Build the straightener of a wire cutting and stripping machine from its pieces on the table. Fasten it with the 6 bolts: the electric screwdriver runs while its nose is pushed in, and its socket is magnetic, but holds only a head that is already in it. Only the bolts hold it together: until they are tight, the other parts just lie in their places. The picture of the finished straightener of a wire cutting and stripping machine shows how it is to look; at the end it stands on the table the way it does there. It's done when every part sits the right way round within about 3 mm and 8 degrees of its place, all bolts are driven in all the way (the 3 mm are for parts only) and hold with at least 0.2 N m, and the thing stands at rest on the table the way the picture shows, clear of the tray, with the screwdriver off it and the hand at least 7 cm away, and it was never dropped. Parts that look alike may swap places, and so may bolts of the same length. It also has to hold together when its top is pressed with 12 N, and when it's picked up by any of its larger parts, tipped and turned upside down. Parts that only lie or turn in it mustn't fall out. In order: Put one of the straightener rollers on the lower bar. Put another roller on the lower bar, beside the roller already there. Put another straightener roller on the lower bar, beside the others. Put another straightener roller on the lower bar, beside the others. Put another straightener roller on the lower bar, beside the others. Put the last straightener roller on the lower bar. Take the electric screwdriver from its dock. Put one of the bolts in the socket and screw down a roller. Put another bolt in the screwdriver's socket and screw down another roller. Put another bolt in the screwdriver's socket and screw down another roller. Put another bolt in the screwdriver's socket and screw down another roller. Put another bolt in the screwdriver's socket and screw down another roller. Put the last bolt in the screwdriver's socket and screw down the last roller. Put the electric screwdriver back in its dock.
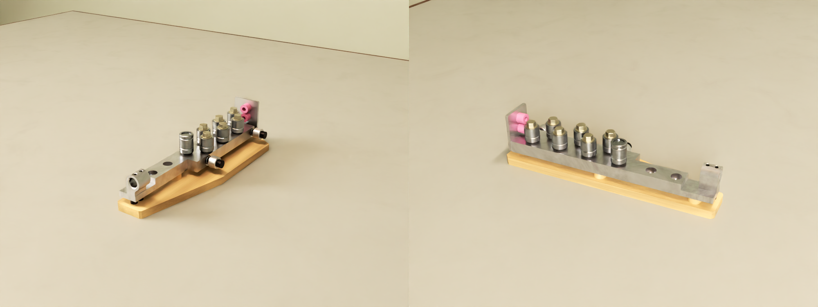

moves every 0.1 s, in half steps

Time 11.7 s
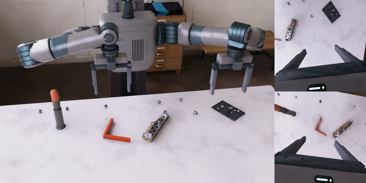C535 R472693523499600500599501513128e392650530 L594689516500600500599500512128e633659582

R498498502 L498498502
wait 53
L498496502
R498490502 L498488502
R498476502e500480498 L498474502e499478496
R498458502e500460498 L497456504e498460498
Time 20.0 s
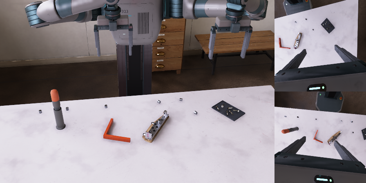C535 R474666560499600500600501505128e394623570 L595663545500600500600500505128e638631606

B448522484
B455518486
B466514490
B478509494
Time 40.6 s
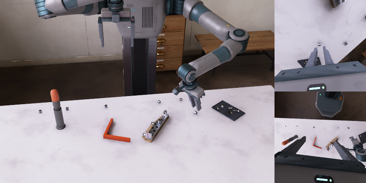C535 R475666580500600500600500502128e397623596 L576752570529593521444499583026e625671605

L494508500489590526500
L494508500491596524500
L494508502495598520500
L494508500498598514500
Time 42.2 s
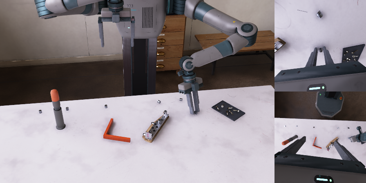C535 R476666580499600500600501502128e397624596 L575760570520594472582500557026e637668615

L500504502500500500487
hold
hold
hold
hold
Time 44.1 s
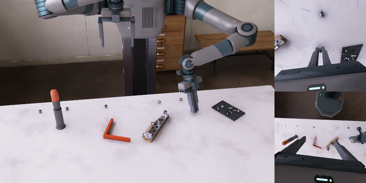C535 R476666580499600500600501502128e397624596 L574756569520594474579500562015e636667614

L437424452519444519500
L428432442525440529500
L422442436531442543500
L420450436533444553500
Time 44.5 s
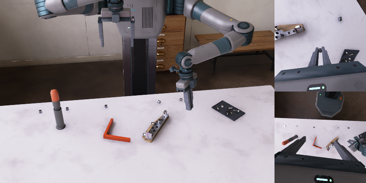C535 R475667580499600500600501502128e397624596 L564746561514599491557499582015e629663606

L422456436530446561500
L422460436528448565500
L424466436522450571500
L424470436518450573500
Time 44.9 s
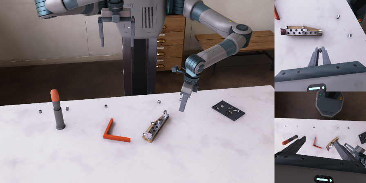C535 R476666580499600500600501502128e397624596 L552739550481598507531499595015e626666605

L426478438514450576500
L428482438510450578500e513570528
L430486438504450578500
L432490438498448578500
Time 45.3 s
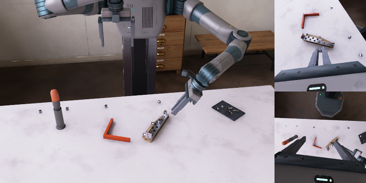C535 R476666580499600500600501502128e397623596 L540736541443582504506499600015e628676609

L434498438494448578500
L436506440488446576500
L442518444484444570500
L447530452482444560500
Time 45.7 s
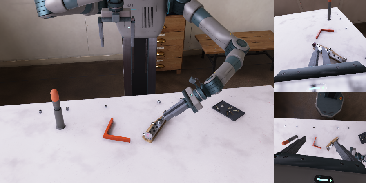C535 R476666580499600500600501502128e397623596 L530737531417553482478500598015e630692617

L463540465485452544500
L477544479489462528500
L488534492
L494520500496488506500
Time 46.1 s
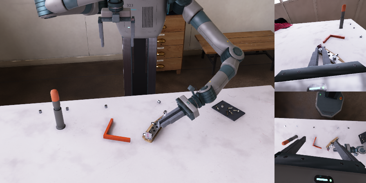C535 R476666580500600500600500502128e397623596 L526743526415535460457499590015e628706624

hold
hold
hold
L498498502
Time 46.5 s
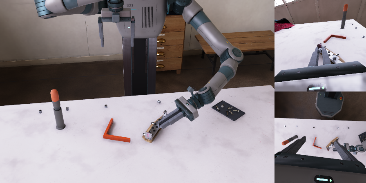C535 R476666580499600500600501502128e397623596 L526744526416534458455500589015e628707625

hold
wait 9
L496498500
L480500493
L462500487
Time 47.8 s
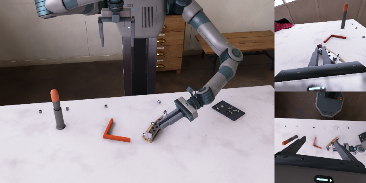C535 R476666580499600500600501502128e397623596 L524744526416534458455500590015e627707625

L449502481
L445504478
L455512481
L464518487
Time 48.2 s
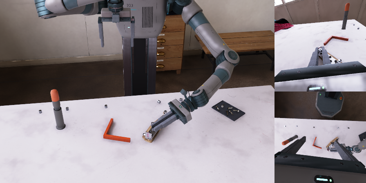C535 R475667580499600500600501502128e397623596 L517746522416534458456500590015e621708621

L480522493
L488522498
L496520500
L498516502
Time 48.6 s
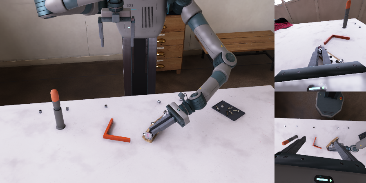C535 R476666580499600500600501502128e397623596 L515749521416534458455500590015e618711620

L500512502
L500508502
L500506502
L500504502
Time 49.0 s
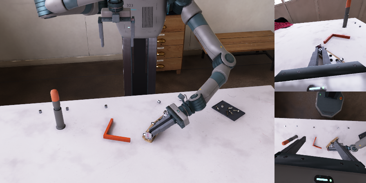C535 R476666580499600500600501502128e397623596 L515751521416534458456500590015e617712620

hold
hold
hold
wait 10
L500500502500500500505
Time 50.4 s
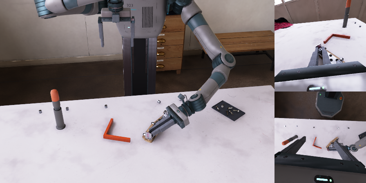C535 R475666580500600500600501502128e397623596 L515751521416534458455500590015e617713620

hold
hold
hold
hold
hold
hold
L500498502
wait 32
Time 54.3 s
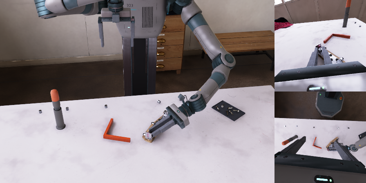C535 R476666580499600500600501502128e397623596 L515752521416534458455500590020e617713621

R500500502500500500460
R494514504500504500460e492498506 L500482502
R488538506500508500460e480498511 L500460502
R478572507498518500460 L502436512502512492500
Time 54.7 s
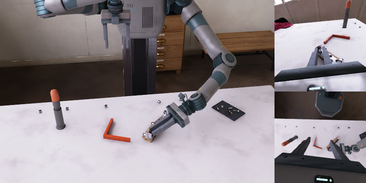C535 R475670580499600500600501499071e396623597 L515749521416534458455500590020e618712620

R468602509496526500460 L503422530507528480500
R462624507494536500484e452558511 L508426554513542464500
R460636507490542502500 L516444574515550450520
R460638507484546504500 L519464591516552438500
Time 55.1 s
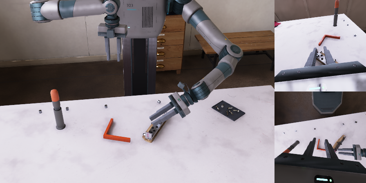C535 R469688581498600497598501481039e389630599 L516738529417550478475501597040e622697613

R462638509480550505500 L525482597514552430500
R464636511478552507500 L527492601510550426500
R464636509476552509500 L529500601506548424500
R464634507474554511500e506568488 L529504601500548424500e464396445
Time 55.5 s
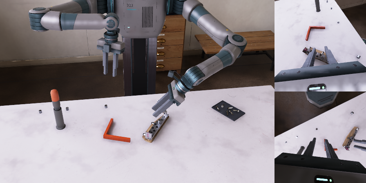C535 R464710582492599486589501454039e385640599 L519737544438578500501501600040e622679605

R464634507474554513500 L531508601496548424500
R464632509476554515500 L531510603490548426500
R462632509477554517500 L531514605486548428500
R464632509479554517500 L529518605482548429500
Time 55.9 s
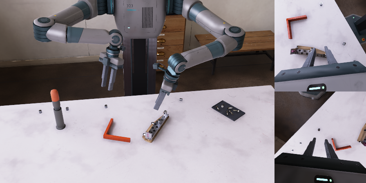C535 R458731582478595479572501431039e388652596 L523739559473596506526501597040e616665598

R464628507481552517500 L529520607478548431500
R468612507488544514500 L527524607476550437500
R472592507492534510500 L527528609474552443500
R480562505 L527532607475554453500e435482470
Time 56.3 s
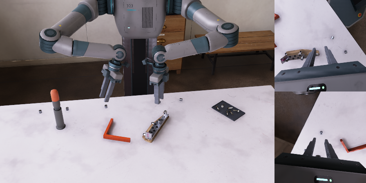C535 R453748583466592479554501416039e393665594 L527744576506600496551501586040e607658593

R490536506e508522500 L527536605477556463500
R496514504498504502500 L524538587483554476500
R500502502 L516536566490548486500
L511530542496534492500
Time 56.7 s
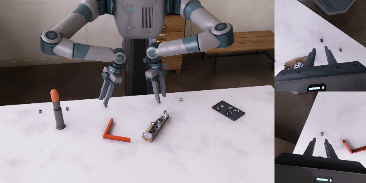C535 R452751584465591479551500414039e394668594 L531750588516597483572500569040e600657590

hold
hold
hold
hold
hold
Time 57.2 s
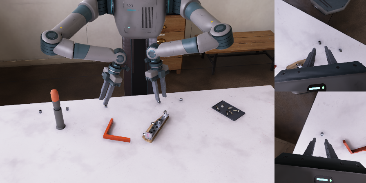C535 R453751583465591479551500414039e394668594 L531751590516597482576499565040e599659590

hold
hold
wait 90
R502498502500500498487
R502504502506500490500
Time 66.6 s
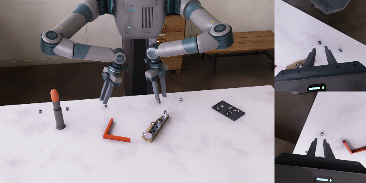C535 R453751583465591479551500414026e394668594 L531751590516597483576499565040e599659590

R504510502513500478500
R504516500525500461500
R504520500534500445500
R506522498538500433500
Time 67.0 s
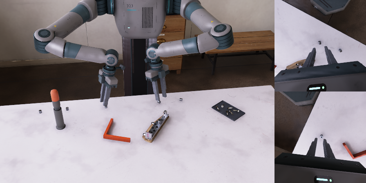C535 R453754584484598492552502414026e385668600 L531751590516597483576499565040e599659590

R506522500538500431500
R506518498530502443500
R506516498519502461500
R504516498
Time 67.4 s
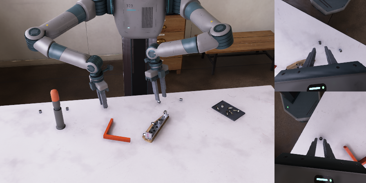C535 R454757583512599508551500414026e371671611 L531751590516597483576499565040e600659590

R504516500504500490500
R502512502
R502510502
hold
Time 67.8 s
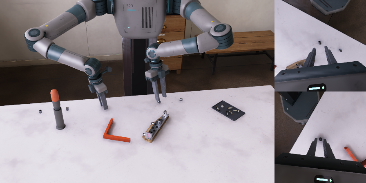C535 R454760583515598509551500414026e370673613 L531751590516597483576499565040e599659590

R500504502500500500486
R502500502
hold
hold
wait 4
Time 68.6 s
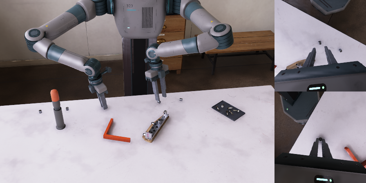C535 R454760583515598509551500414014e370673613 L531751590516597483576499565040e599659590

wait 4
R500498502500500500512
hold
hold
hold
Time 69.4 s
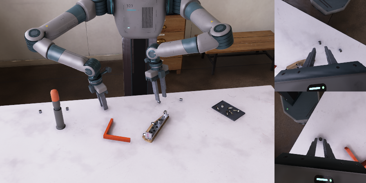C535 R454760583515598509551500414026e370673613 L531751590516597483576499565040e599659590

hold
hold
R502498502
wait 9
R502492502498500502500
R502476502498498504500
R502460502492494512500
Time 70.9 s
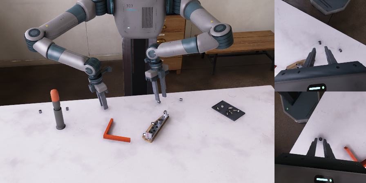C535 R454758583514599508552500414026e370673613 L531751590516597483576499565040e599659590

R500458502479484531500
R500464500467474549513e570464434
R500472498456468561500
R502476494452466561500
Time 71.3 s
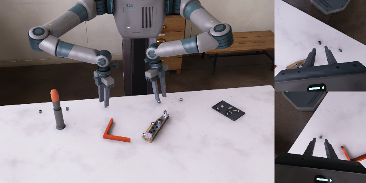C535 R454754583490599492562500422039e377668605 L531751590516597483576499565040e599659590

R502480494454470553500
R502484496463478539500
R500488498475486523500
hold
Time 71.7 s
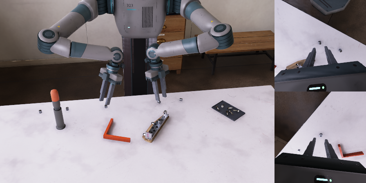C535 R454752582473592472571500430039e390667597 L531751590516597483576499565040e599659590

hold
hold
R502498502500500502500
hold
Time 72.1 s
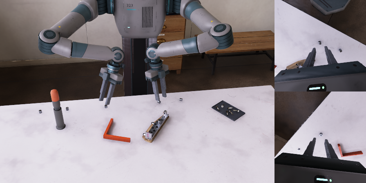C535 R454752582472591471572500430039e391667596 L531751590516597483576499565040e599659590

hold
hold
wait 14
R500500502504500496487
R500506502512500486500
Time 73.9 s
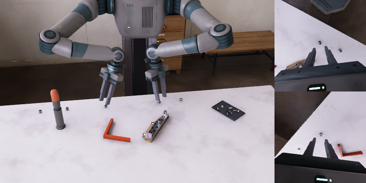C535 R454752582471591471572500430032e392667596 L531751590516597483576499565040e599659590

R500512504527500475500
R500520504541500461500
R502520504551500449500
R502520504556500444500
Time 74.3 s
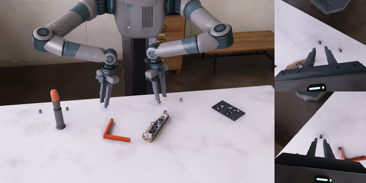C535 R454754583486598489572502430026e381667602 L531751590516597483576499565040e599659590

R504518502550500447500
R504518500535502461500
R504516498521502475500
R504516500
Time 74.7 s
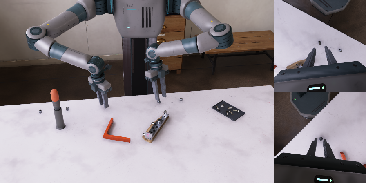C535 R454757583510599511572501430026e373669609 L531751590516597483576499565040e599659590

R502514502
R502512502
hold
hold
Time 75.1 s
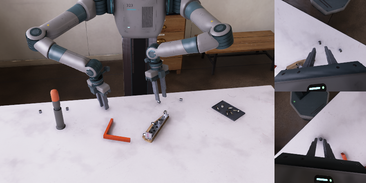C535 R454760583512598513572500430026e372671610 L531751590516597483576499565040e599659590

R502502502
hold
hold
R500498502
hold
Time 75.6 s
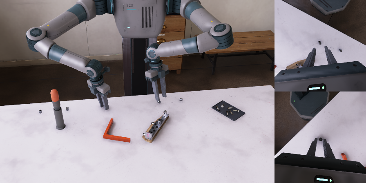C535 R454760583512598513572500430026e372671610 L531751590516597483576499565040e599659590

R500498502500500500486
hold
hold
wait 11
R502484500500502502500
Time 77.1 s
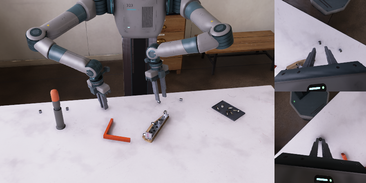C535 R454760583512598513572500430015e372671610 L531751590516597483576499565040e599659590

R504462498498508502500
R518438485498520502500
R537420469496536504500e521460473
R557416450496548504500
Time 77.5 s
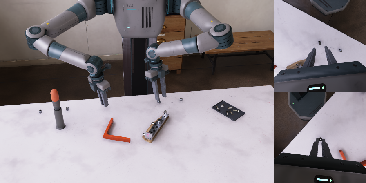C535 R456753581512599511565500424015e373668609 L531751590516597483576499565040e599659590

R576420434496554506500
R588430420498558506500
R594440415498558504500
R599450411498558504500
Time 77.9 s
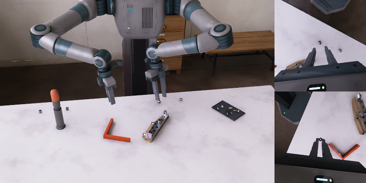C535 R468742570511599506540501409015e384662600 L531751590516597483576499565040e600659590

R601458409498558502500
R601466409498558502500
R603472407498560500500
R605478407498560498500e613490453
